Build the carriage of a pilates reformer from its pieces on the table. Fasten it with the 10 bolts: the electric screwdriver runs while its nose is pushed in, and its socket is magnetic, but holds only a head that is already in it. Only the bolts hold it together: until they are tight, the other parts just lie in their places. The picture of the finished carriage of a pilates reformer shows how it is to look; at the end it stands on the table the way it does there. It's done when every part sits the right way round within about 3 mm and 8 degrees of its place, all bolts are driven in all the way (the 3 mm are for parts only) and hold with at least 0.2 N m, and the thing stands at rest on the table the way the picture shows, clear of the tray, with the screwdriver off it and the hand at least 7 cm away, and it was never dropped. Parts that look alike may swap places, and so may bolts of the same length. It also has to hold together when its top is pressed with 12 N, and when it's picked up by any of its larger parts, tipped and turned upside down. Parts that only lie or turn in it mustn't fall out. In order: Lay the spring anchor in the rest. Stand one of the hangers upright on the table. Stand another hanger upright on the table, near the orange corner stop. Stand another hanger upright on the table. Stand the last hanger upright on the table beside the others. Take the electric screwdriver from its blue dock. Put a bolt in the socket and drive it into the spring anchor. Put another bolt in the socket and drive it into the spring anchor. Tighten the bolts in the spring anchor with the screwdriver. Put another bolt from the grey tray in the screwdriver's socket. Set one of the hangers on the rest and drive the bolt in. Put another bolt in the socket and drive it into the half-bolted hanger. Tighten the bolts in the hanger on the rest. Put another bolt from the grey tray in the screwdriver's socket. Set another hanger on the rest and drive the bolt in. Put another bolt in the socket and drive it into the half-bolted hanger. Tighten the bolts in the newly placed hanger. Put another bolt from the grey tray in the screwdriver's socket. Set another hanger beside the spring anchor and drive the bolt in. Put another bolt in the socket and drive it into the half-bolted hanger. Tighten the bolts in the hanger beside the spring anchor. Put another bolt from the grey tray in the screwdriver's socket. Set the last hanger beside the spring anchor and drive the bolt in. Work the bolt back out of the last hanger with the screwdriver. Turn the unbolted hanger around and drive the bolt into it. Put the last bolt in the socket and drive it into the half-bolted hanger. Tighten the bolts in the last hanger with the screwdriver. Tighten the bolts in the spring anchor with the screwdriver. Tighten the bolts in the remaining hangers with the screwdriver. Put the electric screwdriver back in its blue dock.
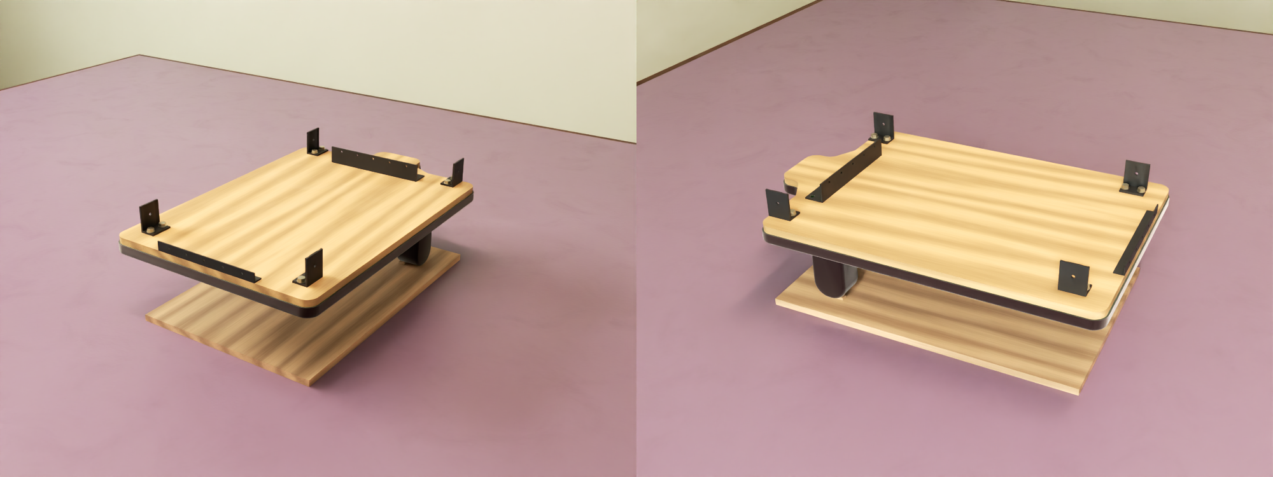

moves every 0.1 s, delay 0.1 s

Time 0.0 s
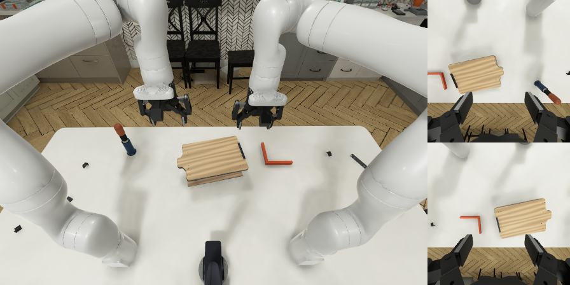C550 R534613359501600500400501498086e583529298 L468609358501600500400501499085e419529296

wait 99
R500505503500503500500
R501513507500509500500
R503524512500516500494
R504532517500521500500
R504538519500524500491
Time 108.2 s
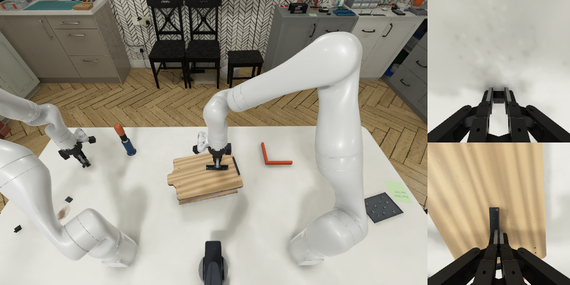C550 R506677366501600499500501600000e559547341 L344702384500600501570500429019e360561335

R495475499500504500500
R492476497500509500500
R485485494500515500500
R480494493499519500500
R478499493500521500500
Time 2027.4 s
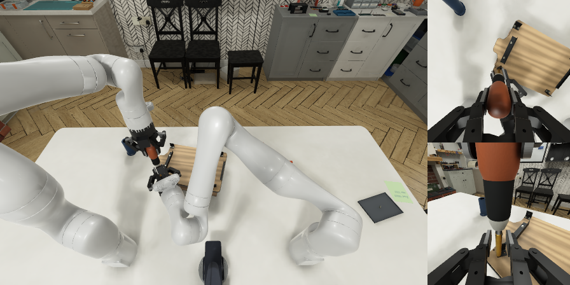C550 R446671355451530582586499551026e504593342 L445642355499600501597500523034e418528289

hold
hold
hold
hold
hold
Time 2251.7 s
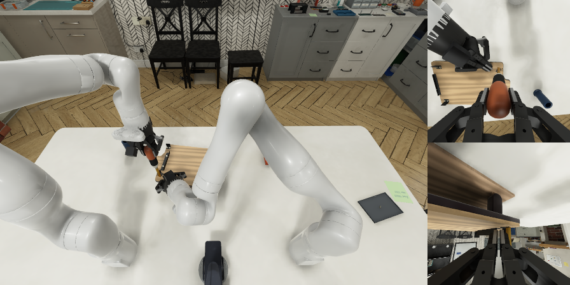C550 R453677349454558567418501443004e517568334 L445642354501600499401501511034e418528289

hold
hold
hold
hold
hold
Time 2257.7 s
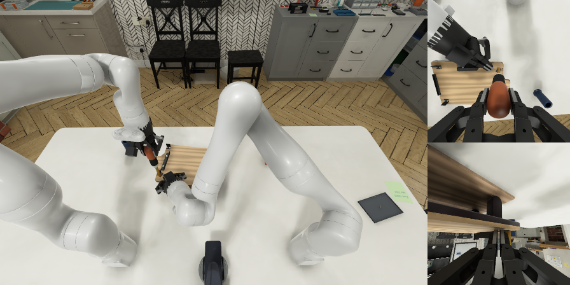C550 R453679349454558567418501443004e516569335 L445642354501600499401501511034e418528289

hold
hold
hold
R500501500
hold
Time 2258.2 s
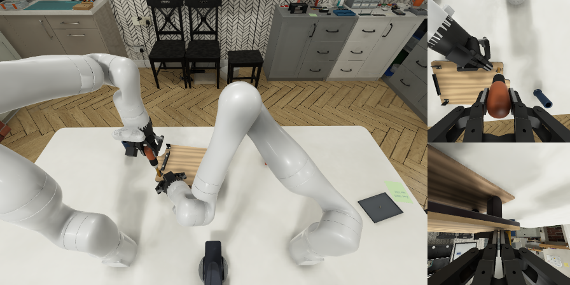C550 R453679349454558567418501443004e516569335 L445642354500600499401501511034e418528289

hold
hold
hold
hold
hold
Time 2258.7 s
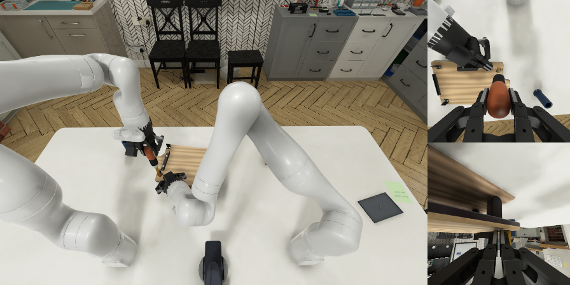C550 R453679349454558567418501443004e516569335 L445642354501600499401501511034e418528289

hold
R500499500
R500501500
hold
hold
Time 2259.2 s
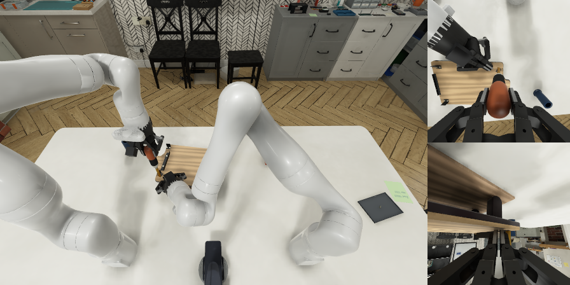C550 R453679349454558567418501443003e516569335 L445642354501600499401501511034e418528289

hold
R500499500
R500501500
R500499500
R500501500
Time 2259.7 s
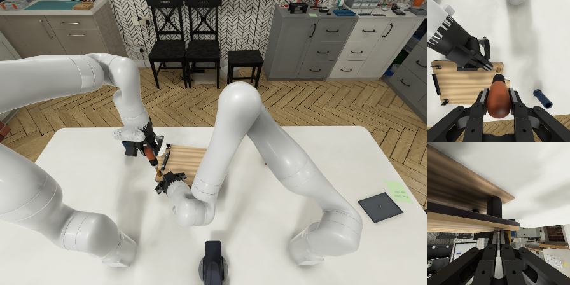C550 R453679349454558567418501443003e516569335 L445642354501600499401501511034e418528289

R500501501
hold
R500499500
hold
R500501500
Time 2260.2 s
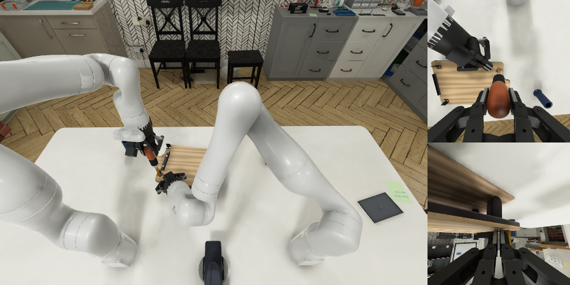C550 R453679349455558567418501443004e516569335 L445642354501600499401501511034e418528289

hold
hold
R500499500
R500501501
hold
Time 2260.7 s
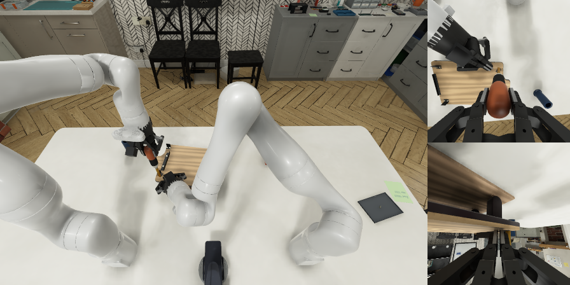C550 R453679349454558567418501443004e516569335 L445642354501600499401501511034e418528289

R500501500
hold
hold
hold
hold
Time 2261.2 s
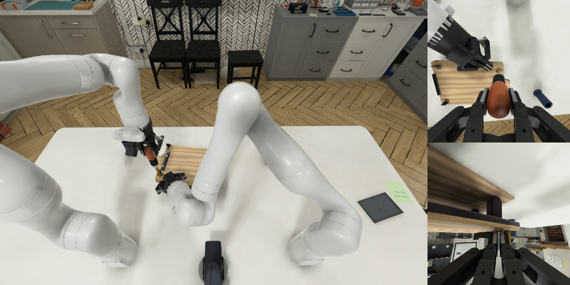C550 R453679349454558567418501443003e516569335 L445642354501600499401501511034e418528289

hold
R501499500
hold
R500501501
hold
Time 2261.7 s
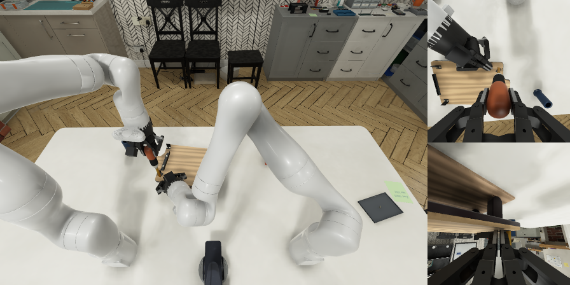C550 R453679349454558567418501443004e516569334 L445642354500600499401501511034e418528289

hold
R500499499
R500501500
hold
L501499500
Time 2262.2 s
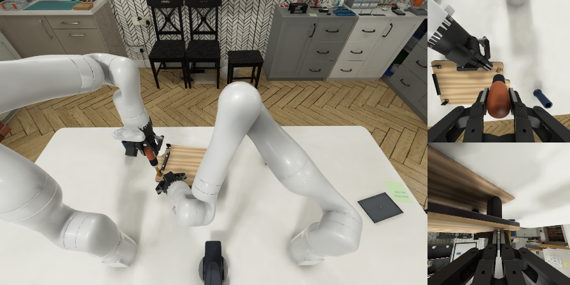C550 R453679349454558567418501443004e516569334 L445642354501600499401501511034e418528289

R500502501 L501498500
R499503500 L501497500
L500496500
R500502499 L500495500
R500505500 L501494501
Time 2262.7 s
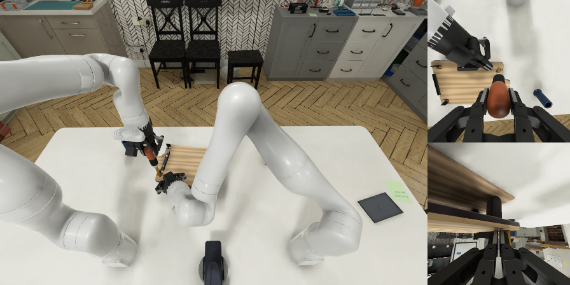C550 R452679349454558568418501443003e516569334 L445642354501600499401501511034e418528289

R501503499
R501504499
hold
R501507500
R502505499
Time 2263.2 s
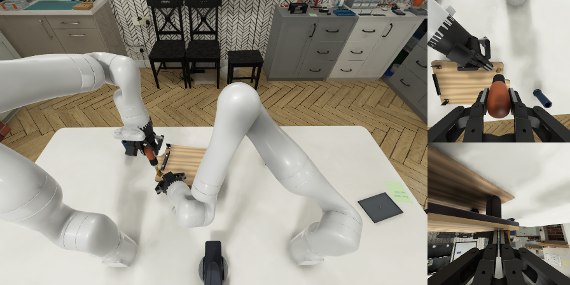C550 R452679349454557568418501443003e516569334 L445642354500600498401500511034e418528289

hold
hold
R501507500
hold
R501505499
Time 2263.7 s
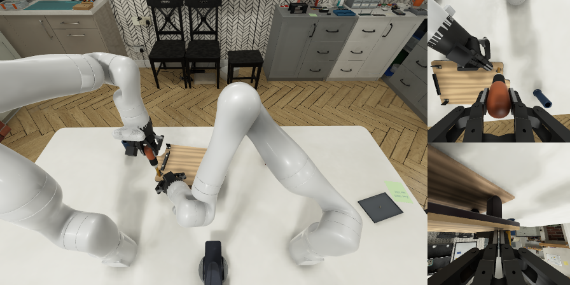C550 R452679350454557568417501444002e516569334 L445642354500600499401500511034e418528289

hold
R501506499
R501505499 L500495500
R500507499
R501505499
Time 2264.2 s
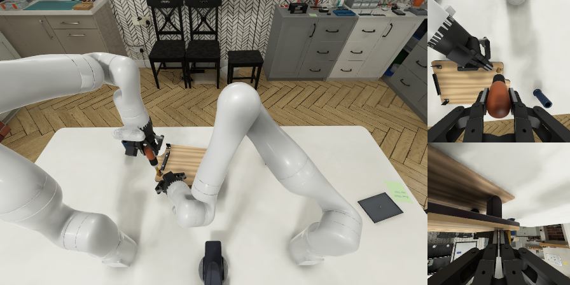C550 R452679349454557568418501443003e516569334 L445642354500600499401500511034e418528289

R502507499
R502505499
Re498506504
R502507499
R502506499
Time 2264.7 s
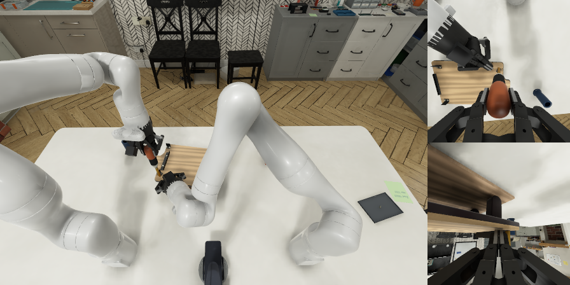C550 R452679350454557568417501444004e516569334 L445641354500600499401500511034e418528289

R501507499
R501505498
R501507499
hold
hold
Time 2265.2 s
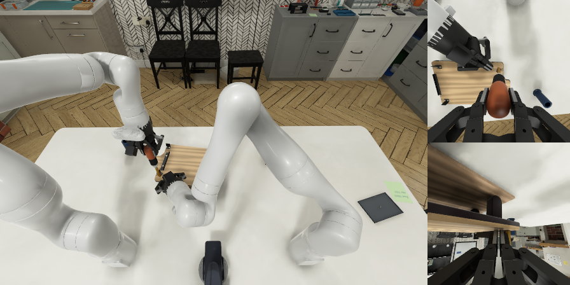C550 R452679349454557568418501443003e516569334 L445642354500600499401500511034e418528289

hold
R502505498
R502507499
hold
hold
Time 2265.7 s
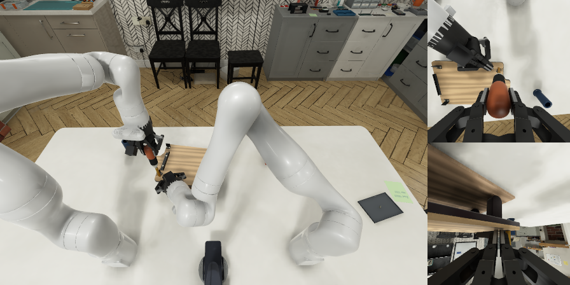C550 R452679349454557568418501443003e516569335 L445641354500600498401500511034e418528289

hold
R502505498
hold
R501507499
hold
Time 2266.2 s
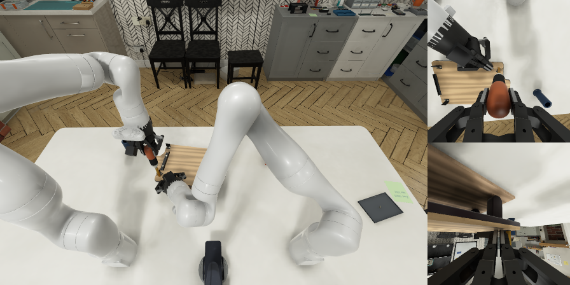C550 R452679350454557568417500444003e516569335 L445641354500600499401500511034e418528289

hold
hold
hold
hold
hold
